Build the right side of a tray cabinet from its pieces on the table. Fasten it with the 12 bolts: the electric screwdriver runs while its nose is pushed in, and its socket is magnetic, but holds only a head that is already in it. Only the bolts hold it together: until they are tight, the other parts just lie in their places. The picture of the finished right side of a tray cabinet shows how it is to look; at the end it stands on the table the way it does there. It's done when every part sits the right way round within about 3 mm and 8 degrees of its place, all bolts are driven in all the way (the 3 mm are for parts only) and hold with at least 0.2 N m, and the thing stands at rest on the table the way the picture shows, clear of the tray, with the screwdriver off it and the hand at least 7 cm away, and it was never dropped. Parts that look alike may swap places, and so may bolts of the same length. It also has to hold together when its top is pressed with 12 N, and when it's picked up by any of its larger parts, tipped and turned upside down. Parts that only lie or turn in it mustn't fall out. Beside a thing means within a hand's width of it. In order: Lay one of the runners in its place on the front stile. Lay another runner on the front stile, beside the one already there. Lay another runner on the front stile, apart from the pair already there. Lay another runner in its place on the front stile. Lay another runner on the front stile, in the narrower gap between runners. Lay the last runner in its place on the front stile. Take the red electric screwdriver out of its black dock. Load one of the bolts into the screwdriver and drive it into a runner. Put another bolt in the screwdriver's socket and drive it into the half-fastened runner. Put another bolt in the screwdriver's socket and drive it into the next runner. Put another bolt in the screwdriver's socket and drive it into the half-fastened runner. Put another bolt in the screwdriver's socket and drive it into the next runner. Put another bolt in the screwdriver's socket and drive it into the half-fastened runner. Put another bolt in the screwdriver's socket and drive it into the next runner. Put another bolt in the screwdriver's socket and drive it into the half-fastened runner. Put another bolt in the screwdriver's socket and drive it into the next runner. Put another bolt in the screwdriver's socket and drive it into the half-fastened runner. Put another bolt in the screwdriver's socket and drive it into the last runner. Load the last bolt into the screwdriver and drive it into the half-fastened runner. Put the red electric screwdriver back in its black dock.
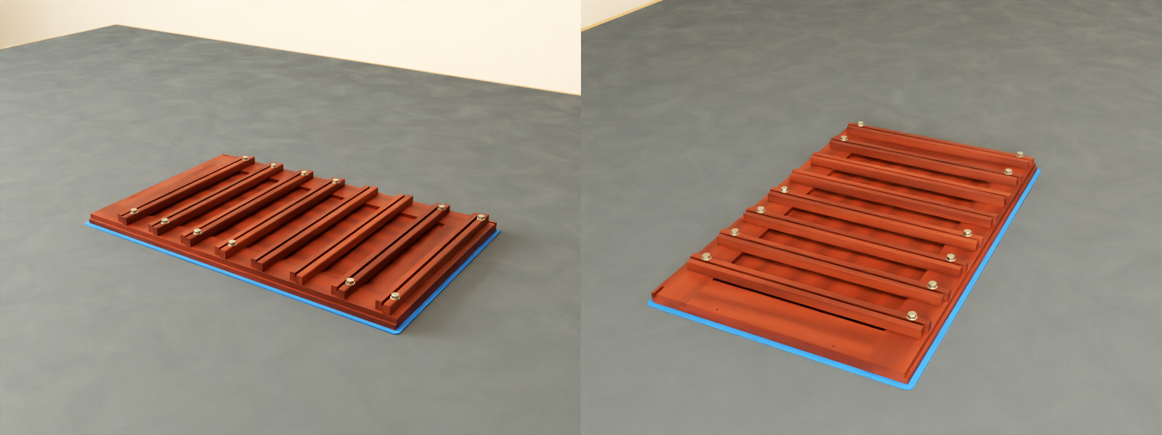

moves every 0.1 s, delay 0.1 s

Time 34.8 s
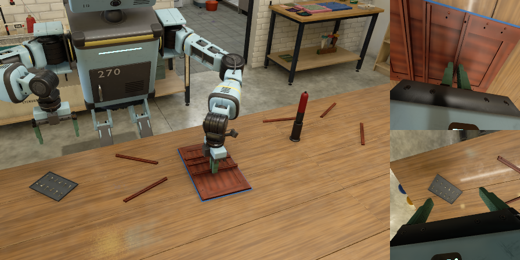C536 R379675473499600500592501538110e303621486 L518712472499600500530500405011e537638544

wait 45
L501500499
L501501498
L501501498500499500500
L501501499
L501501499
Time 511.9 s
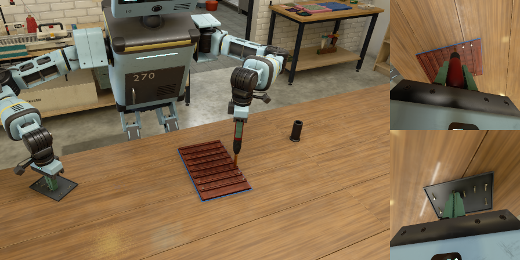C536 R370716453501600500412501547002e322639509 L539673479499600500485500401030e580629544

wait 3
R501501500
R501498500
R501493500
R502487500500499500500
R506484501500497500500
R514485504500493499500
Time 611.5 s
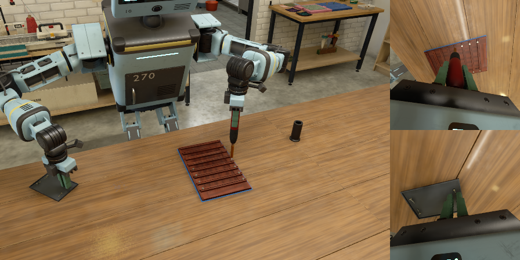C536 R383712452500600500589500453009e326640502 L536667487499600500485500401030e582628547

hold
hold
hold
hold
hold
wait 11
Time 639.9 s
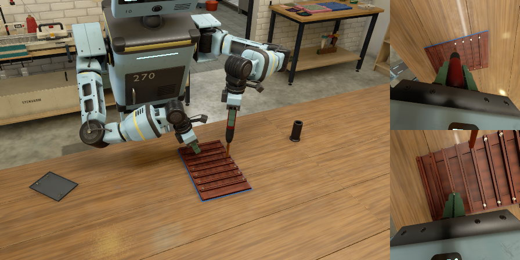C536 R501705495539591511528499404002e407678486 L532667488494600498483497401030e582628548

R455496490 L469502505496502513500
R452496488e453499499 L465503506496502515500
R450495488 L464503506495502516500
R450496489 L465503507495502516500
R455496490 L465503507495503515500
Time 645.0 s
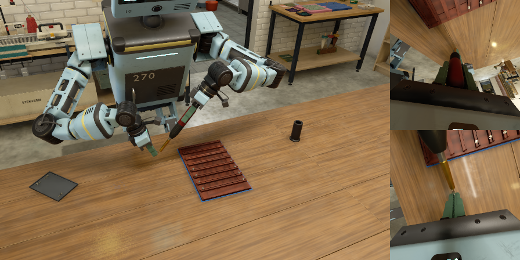C536 R461703486539591511528500404002e366674488 L489668494440579484485470406030e580646549

R504497501
R502496500
R500496500
R499497500502500495500
R499498500504500489500
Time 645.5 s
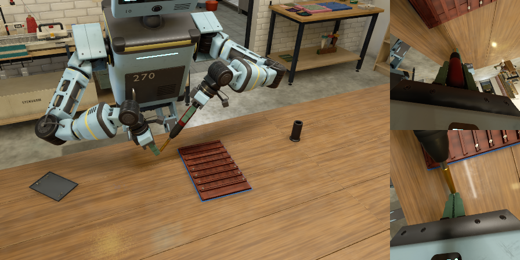C536 R463702487539592511528500404002e368674487 L489668494440579484485470406030e580646549

R500499501505500485500
R501499500505500484500
R503500500504500484500
R504501501504500484500
R503501501503500489500 L500501500493509497500
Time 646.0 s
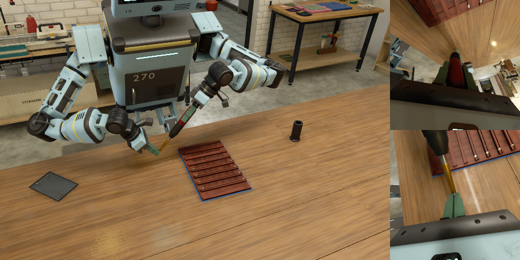C536 R463702487561577518528500404002e356676495 L489668494440578484485469406030e580646549

L500501501484522495500
R501500500500500499500 L500500500479529493500
L500500500478529493500
L499500500493509498500
L499500500515481505500
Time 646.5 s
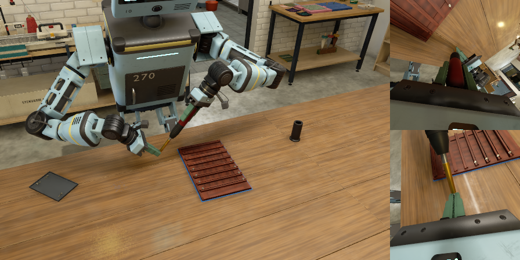C536 R464703487568570519528499404001e354677498 L489668494441579484449448431030e580646549

L499499500527464508500
L500499500530460509500
L500500500530459510500
L500500500530459510500
L499499500515481505500
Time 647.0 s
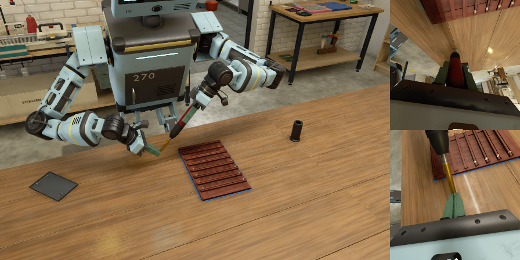C536 R464703487568570520528499404001e354677498 L489668494440579484506484401030e580647549

L499499500493510498500e500497499
L499500501480526494500
L500500501478530494500
L500500500485522496500
L499499500494509498500
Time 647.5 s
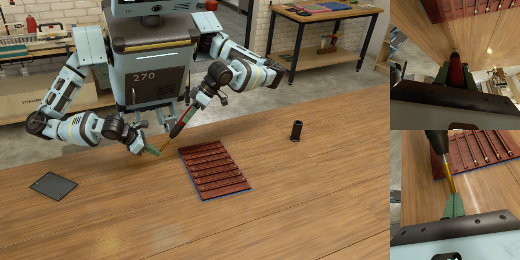C536 R464703487568570519528499404001e354677498 L489668494440579484493475404030e580646549

R500499500 L499499500
hold
L500500500500500501500
hold
hold
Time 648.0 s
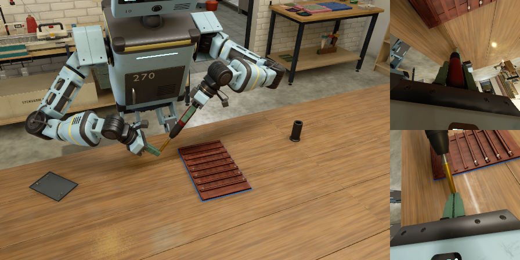C536 R464702487568570520528499404002e353677498 L489668494441579484485470406030e580646549

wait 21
R501500500501500499515
R501500500501500499512
R500501500500500500500
R499501500
hold
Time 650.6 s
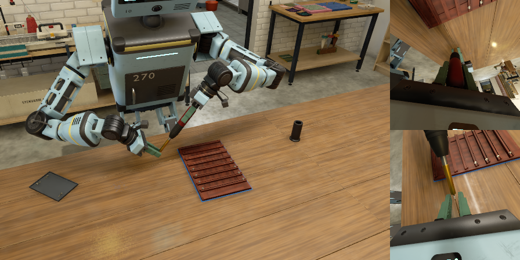C536 R464703487569570520528500404017e354677498 L489668494440579484485470406030e580647549

R498499499 L502498501
R496498498 L503498501
R493495497499500501500 L506498502500500500500
R490493496498499501496 L509498503500500499500
R482493492497498502500 L514498505501499497500
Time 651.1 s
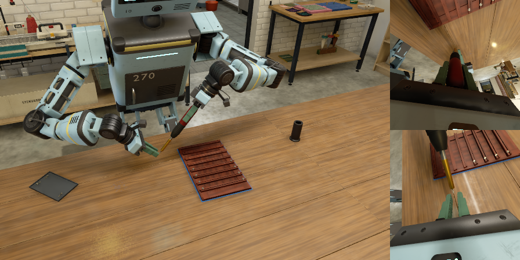C536 R462701486568571519528499404009e352676498 L491668494441579484485470406030e580646550

R474496488495496504500 L518497508502499495500
R466499483492493507500 L521496511503499492500
R459503478490491509500 L524496512504499489500
R455505475490490510500 L526496514505498487500
R453506475490489511500 L528495516505498486500
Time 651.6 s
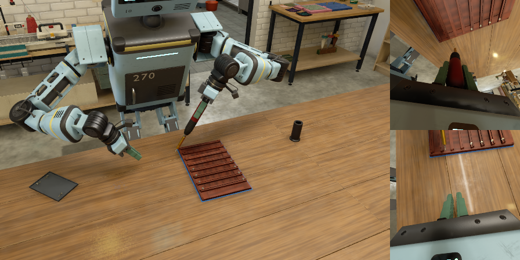C536 R444700477557580516540490409009e343666498 L502666499454588488483478404030e584641554

R452505474489488511500 L529494516505498485500
R451505473489488511500 L529494516506498485500e505480503
R451506473491488511500 L528494516506498485500
R451506474492487512500 L527494516505497485500
R452505474491487512500 L525497515504498487500
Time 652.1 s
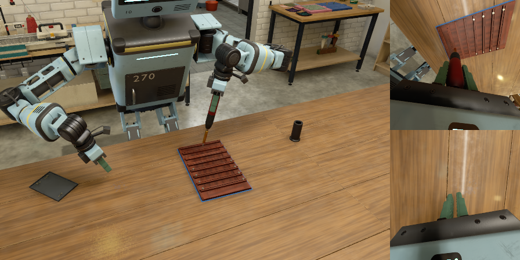C536 R417704463535593511562485423009e333654500 L518664508482598496482492402030e587632556

R452505474492487512500 L521501513504498489500
R451505474493487513500 L515504509503499492500
R452505474494487513500 L510506506502499494500
R456507476495488511500 L506507503
R462508479495489510500 L502506501
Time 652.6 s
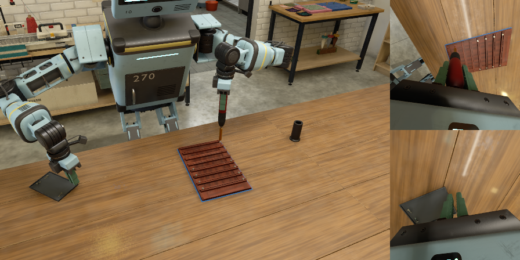C536 R390706449511599504582493443009e329646501 L527666513499600501484500401030e588629558

R471510485496492508500 L500503500
R480511490498495506500
R489511494499497503500 L500499500
R497508497
R500504499
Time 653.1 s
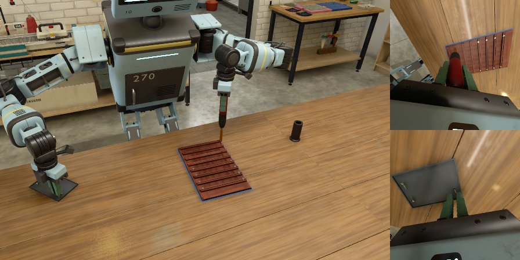C536 R378712443500600500588500453009e328646502 L528667513499600501484500401030e588630558

L500499500500500499500
hold
hold
hold
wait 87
L499501500
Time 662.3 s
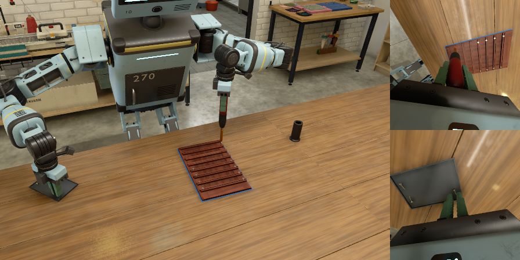C536 R378713443500600500588500453009e329646502 L528667513499600501484501401030e588630558

L499502501
L499502501
L500501500
L500501500
L500501500
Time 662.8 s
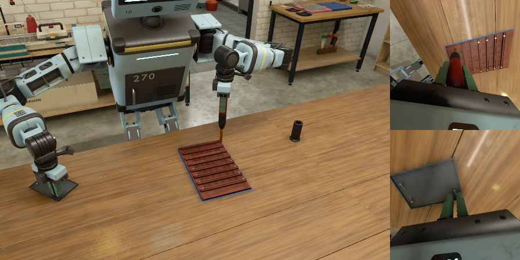C536 R378713443500600500588500453009e329646502 L527668513499600501484500401030e588630558

hold
L500500500
L500500500
L500501500
L500501500
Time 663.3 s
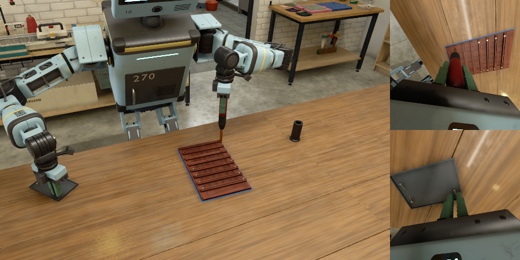C536 R378713443500600500588500453009e329646502 L527669513499600501484501401030e588631558

L500501500
L500502500
L500502500
L500502500
L500502500
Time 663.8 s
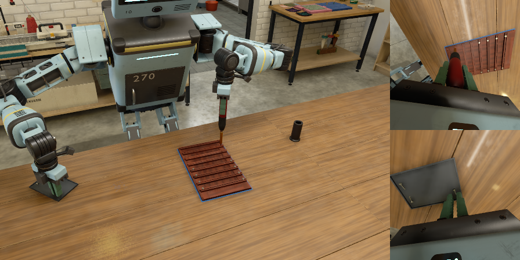C536 R378713443500600500588500453009e329646502 L527671513499600501484501401030e588631558

L500502500
L500499500
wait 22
L500500500
L500503500
L500505500
hold
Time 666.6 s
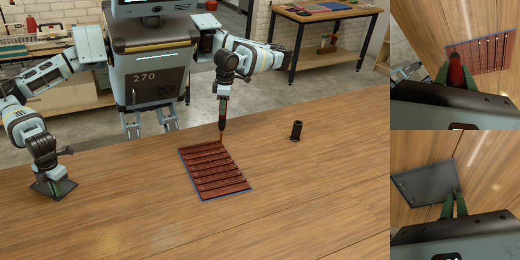C536 R378713443500600500588500453009e329646502 L527671513499600501484501401030e588632559

hold
hold
hold
hold
hold
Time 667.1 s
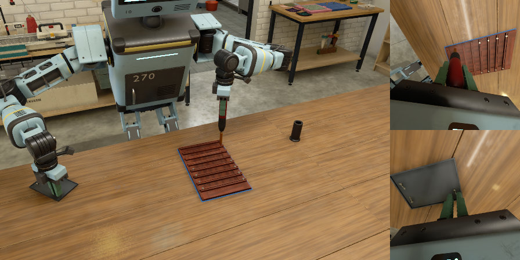C536 R378713443500600500588500453009e329646502 L527672513499600501484501401030e588632558

L500503500e499510500
L500504500
hold
hold
hold
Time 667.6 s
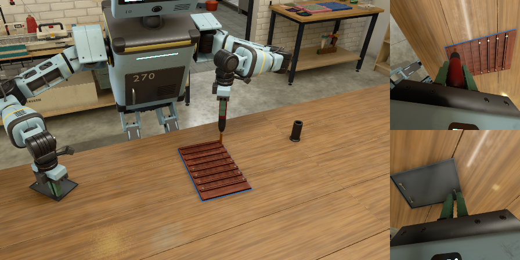C536 R378713443500600500588500453009e329646502 L527672513499600501484501401030e588634558

hold
L500504500
hold
hold
hold
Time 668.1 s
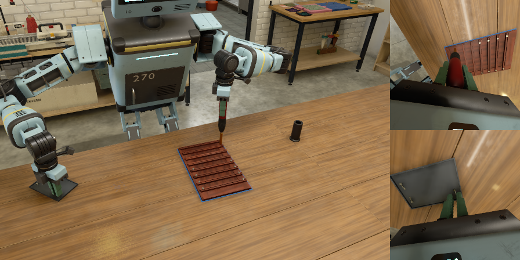C536 R378713443500600500588500453009e329646502 L527672513500600501485501401030e588635558

hold
L500504500
hold
hold
hold
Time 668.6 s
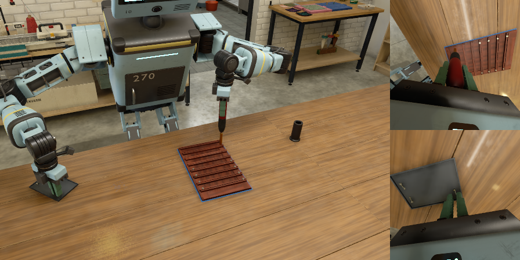C536 R378713443500600500588500453009e329646502 L527673513500600501484501401030e588635558

hold
R499502500 L500504500
R498504500500499500500
R499505500
R500504500
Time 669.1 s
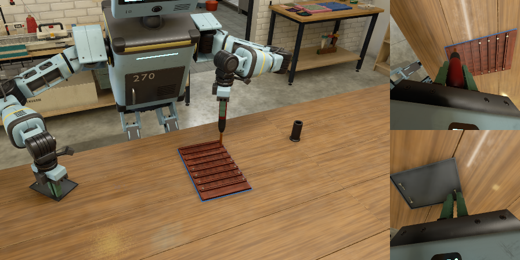C536 R377713443500600500589500454009e329646502 L527673513500600501484501401030e588635558

hold
R500502500 L500504500
R500502500
R500502499
R500502499
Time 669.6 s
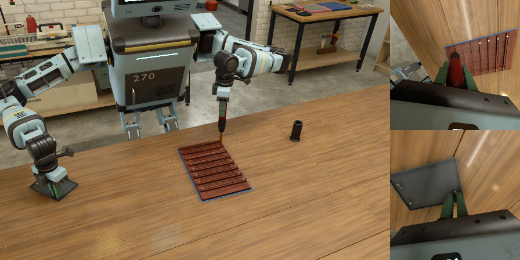C536 R377715443500600500589500454009e329647502 L527673513500600501484501401030e588635558

R500502500 L500504500
R500502500
R500502500
R501503500
R501503500
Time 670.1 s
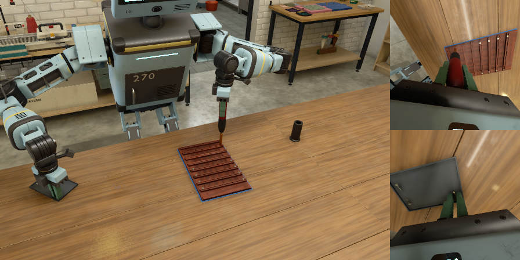C536 R377716443500600500589500454009e329647502 L527673513500600501484501401030e588635558

R500500500 L500504500
hold
hold
hold
hold
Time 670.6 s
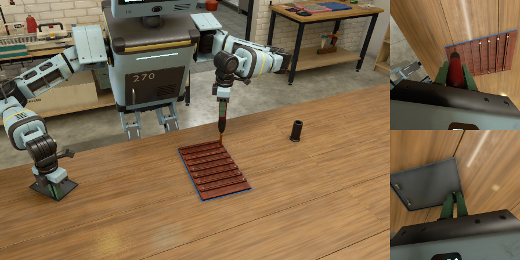C536 R377716443500600500589500454009e329647502 L527673513500600501486501401030e588635558

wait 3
L500504500
hold
R501500499500500500491
R501501499
hold
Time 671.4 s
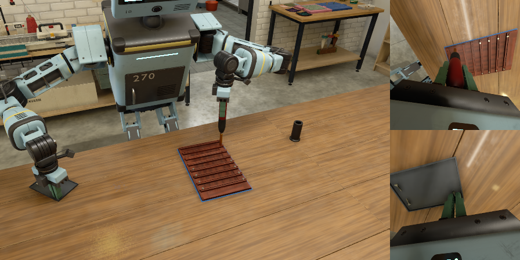C536 R377716443500600500589500454002e329647502 L527673513500600501485501401030e588635558

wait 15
R500501500
R500498500
R500494500
R502489500
R504485501500501499500
R512485504501502499500
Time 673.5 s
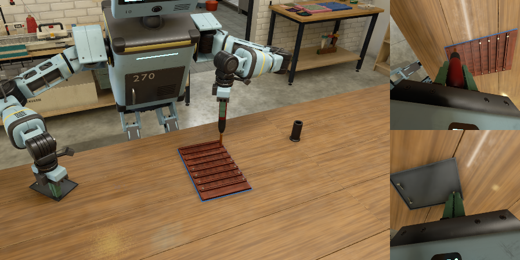C536 R378713443500600500589500454002e329646502 L527673513500600501484501401030e588635558

R522486507501504498500
R534491511501506497500
R543496515502507497500
R549499517502508496500
R551500517502508496500
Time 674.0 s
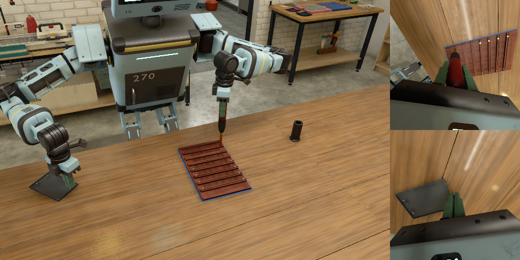C536 R392707448505600502584497446002e332650499 L527673513500600501485501401030e588635558

R552501518502508496500
R552501518502509496500
R551501518502509496500
R551501519503508496500
R552500518503508496500
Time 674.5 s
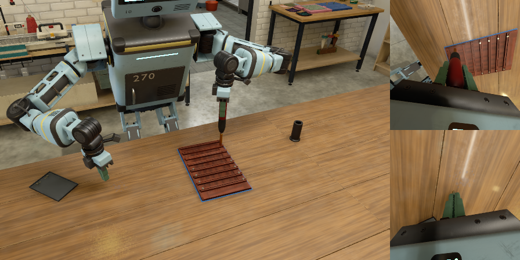C536 R421707457513599504574493433002e346662491 L527673513500600501484501401030e588635558

R552500517502509496500
R552500518502509496500
R553500519503508496500
R553500519504508496500
R552501518503509496500
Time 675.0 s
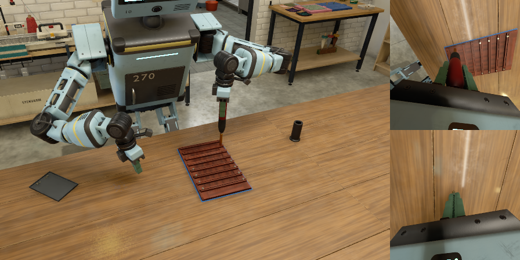C536 R450707467521598506561492421002e367673486 L527673513500600501484501401030e588635558

R552501519503509496500
R551500519503508496500
R551500518503508496500
R552500517504508496500
R553500518504508496500e545508509
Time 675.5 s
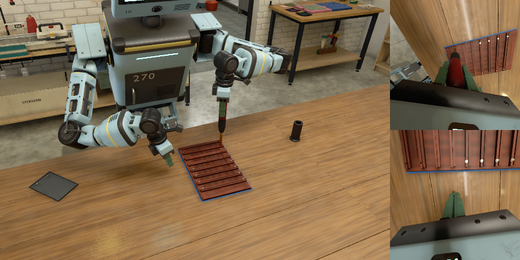C536 R479707477529595508547493412002e391679485 L527673513500600501484501401030e588635558

R552500518504508496500
R550501518504508496500
R547501516503508497500
R539503513503506497500
R530506510502505498500
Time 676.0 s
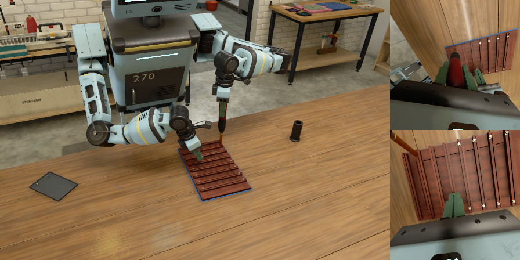C536 R507708486536593510533498405002e415681490 L527673513500600501484501401030e588635558

R518509506501503498500
R508510502501501499500
R502509500
R501506500
R500505500
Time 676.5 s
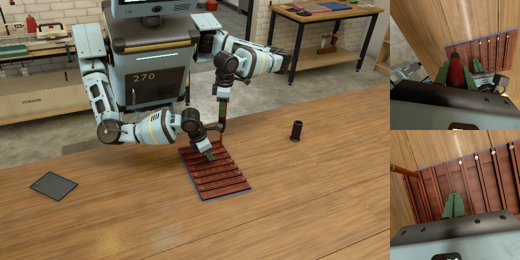C536 R517711489539591511528500404002e421681493 L527673513500600501484501401030e588635558

Re500503504
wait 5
L500504500
hold
hold
hold
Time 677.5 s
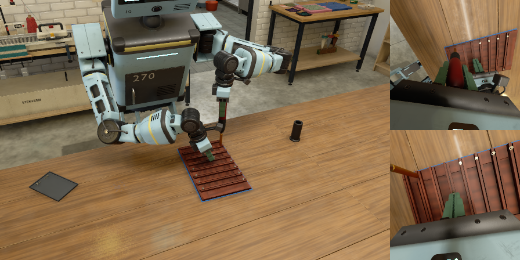C536 R517711489539591511528500404002e422682494 L527673514500600500484500401030e588635558

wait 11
L500502500
L500493500
L500484500e501487499
R500501500 L499485500
R500497500 L500492500e501488500
R499492500 L500496499
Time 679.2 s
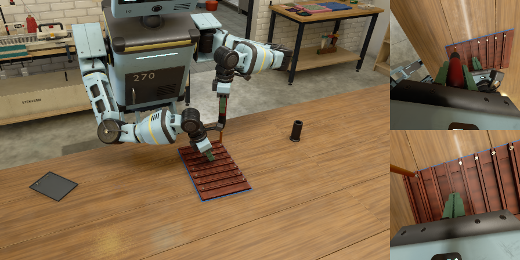C536 R517711489539591511528500404002e422681494 L527669514499600501485501401030e588631558

R496488499 L498495499499500501500
R489489499 L494496497499501503500
R480491499 L490497494498501505500
R470492497 L483499490497501509500
R462493496 L478501487496502512500
